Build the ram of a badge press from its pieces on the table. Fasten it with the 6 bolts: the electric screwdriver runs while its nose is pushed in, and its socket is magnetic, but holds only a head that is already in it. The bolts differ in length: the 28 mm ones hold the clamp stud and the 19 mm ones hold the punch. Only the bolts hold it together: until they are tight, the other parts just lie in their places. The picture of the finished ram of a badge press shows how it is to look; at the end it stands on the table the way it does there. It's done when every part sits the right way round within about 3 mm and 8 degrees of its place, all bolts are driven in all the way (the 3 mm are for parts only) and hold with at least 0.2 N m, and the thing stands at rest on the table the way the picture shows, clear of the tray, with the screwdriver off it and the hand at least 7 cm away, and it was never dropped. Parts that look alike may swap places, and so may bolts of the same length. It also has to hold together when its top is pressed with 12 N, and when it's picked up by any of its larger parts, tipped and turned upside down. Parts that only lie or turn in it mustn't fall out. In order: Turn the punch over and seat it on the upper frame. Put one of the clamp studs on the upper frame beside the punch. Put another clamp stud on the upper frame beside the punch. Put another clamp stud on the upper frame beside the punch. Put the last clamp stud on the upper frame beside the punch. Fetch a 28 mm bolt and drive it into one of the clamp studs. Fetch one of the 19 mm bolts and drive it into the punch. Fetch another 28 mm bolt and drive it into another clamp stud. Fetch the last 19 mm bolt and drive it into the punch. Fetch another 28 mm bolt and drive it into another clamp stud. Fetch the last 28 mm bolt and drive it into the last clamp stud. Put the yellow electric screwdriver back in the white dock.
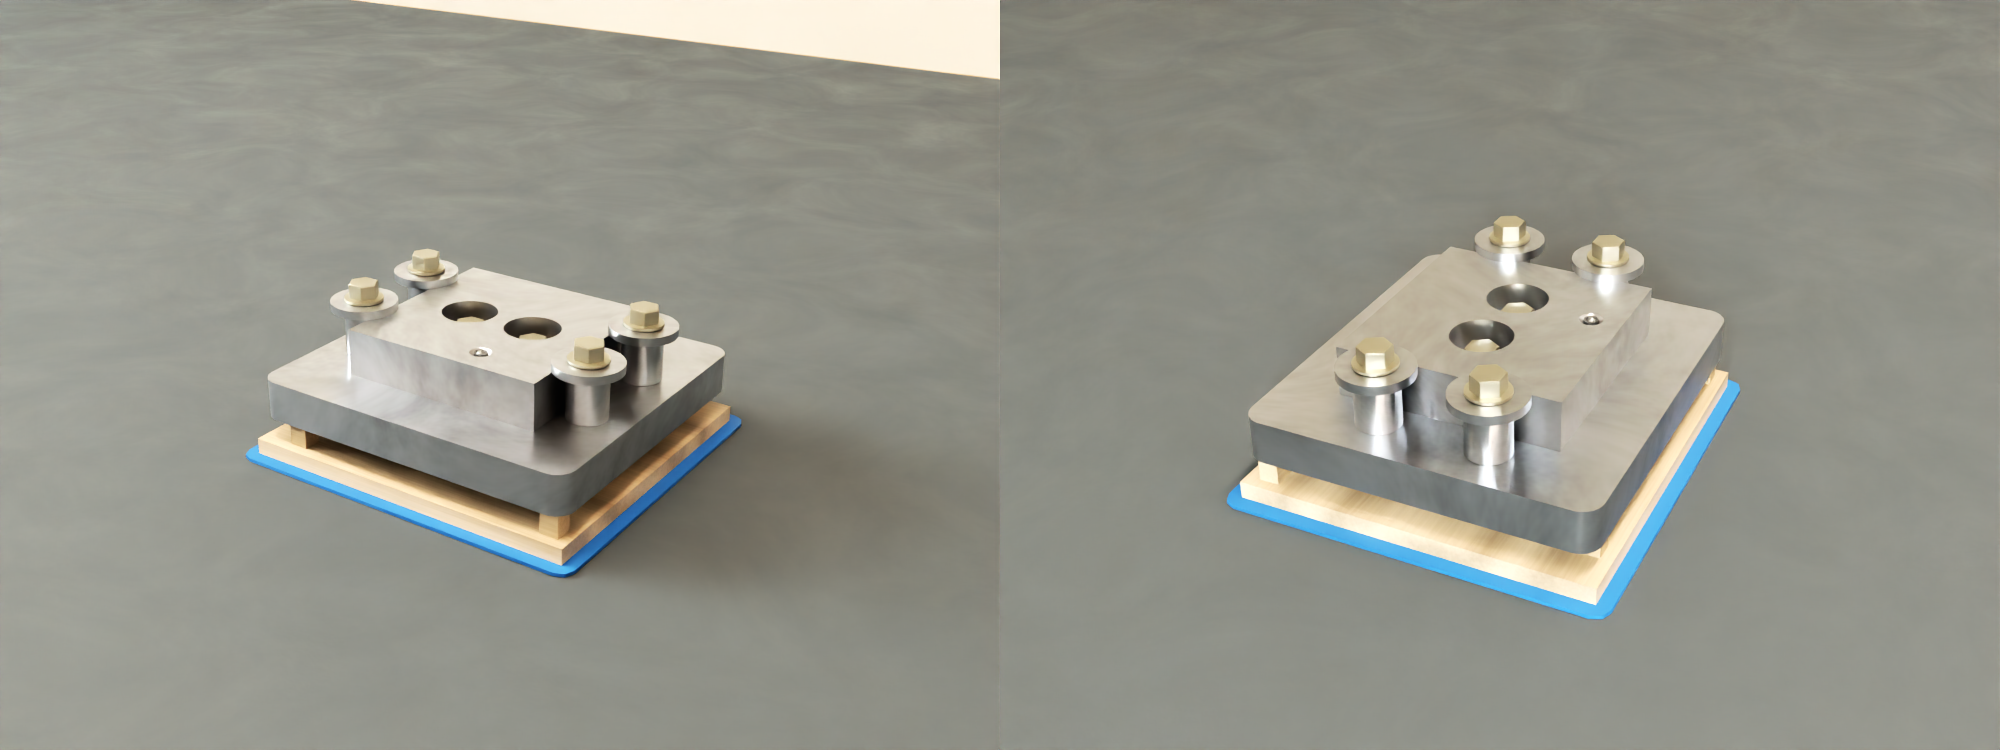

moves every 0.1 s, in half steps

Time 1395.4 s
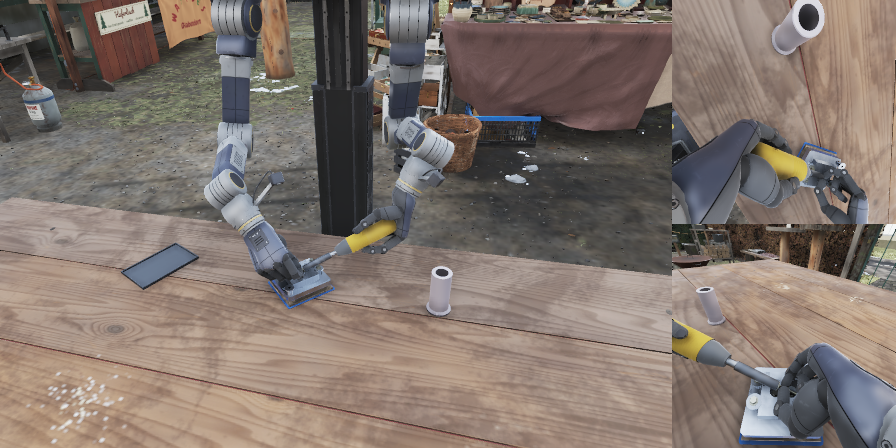C532 R476656448553584514525500403000t518540606i519555608m507545563r490543556l478542551e430617543 L510641458407531479465408518027t517475624i524432625m506433625r489457556l478458551e541618550

Rt500499500i500501500 L504496502
Rt500497500i500503500 L504496504
Rt500496500i500504500
R502498502t500496500i499505500
Rt500497500m500500501r500500501l500500501 Lt502471490
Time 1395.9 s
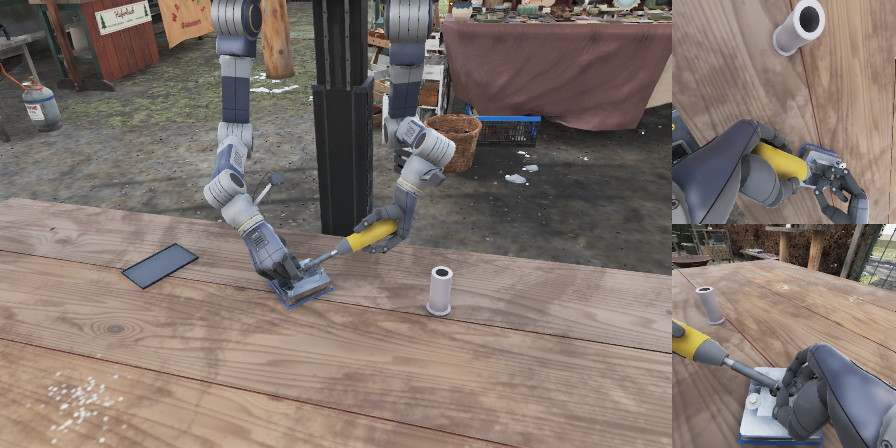C532 R476656448553584514525500403001t518536606i519559608m507545563r490543556l478542551e430617543 L510641458407531479465408518027t517475624i524432625m506433625r489457556l478458551e541618550

Rm500499505r500499502l501498503
Rt500497500i500501500m500498507r500498506l501497504
Rt499498501i500501500m500498508r500499504l500499503
R500496500t499498501m500500506l500499502
R498492500m500500504r500500502l500500502
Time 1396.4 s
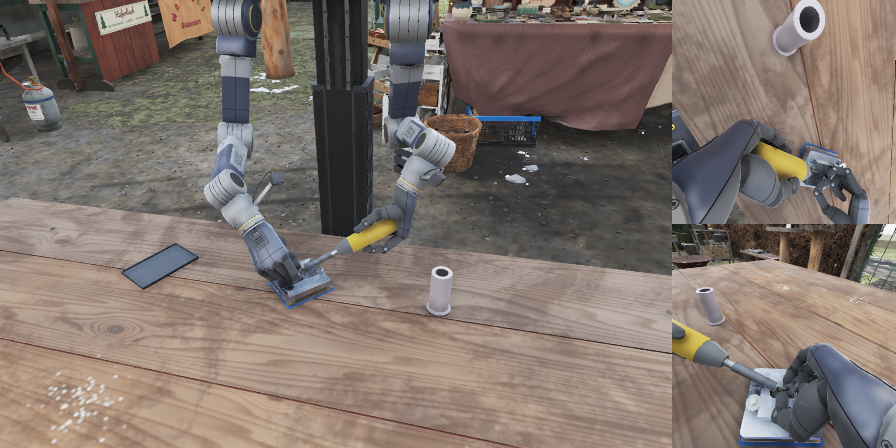C532 R476655448553584513525500403005t518533606i518562608m507543572r490541561l478540555e430617543 L511641458407531479465408518027t516475624i524432625m506433625r489457556l478458551e541618550

R496486500 L502496502
R492480499m500500502r500500502l500500502
R486474498r500500502 L504494502
R477474495500502498500r500500502l500500502 L508490503
R467476490500504496500 L513486507
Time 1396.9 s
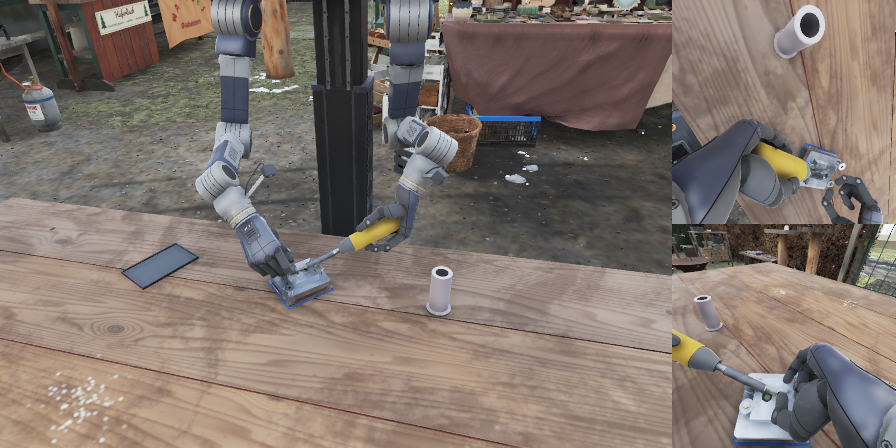C532 R472650446554583513524500403005t517532607i518562608m507543574r490541565l478539558e430617542 L512640458407531479465408518027t516475624i524432625m506433625r489457556l478458551e541618550

R456482487500504496500r500499501l501500502 L515482508t501471490
R450486486501506494500r500499501 L517474506
R448490484501506494500 L515466504498504498500
R448492482501506494500 L508460501493510495500t502471490
R446496482501508494500 L497456494487520491500
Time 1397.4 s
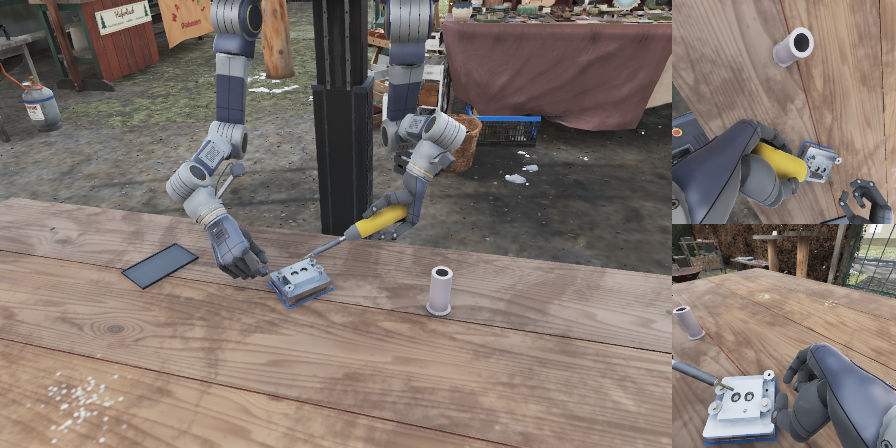C532 R458647441559580510518499402005t517532607i518562608m507543574r490540566l479539560e427615539 L515632459407533483464410523027t516475624i524432625m506433625r489457556l478458551e540619547

R446500482501506494500 L484456488482530486500
R446502482501506494500 L472458481476540483500
R446506482501508494500t500499500i500501500 L463458478472546481500
R446508482499508494500 L461460478471546479500
R450510484499506494500t500497500i499503500 L459460479471546479500t503471490
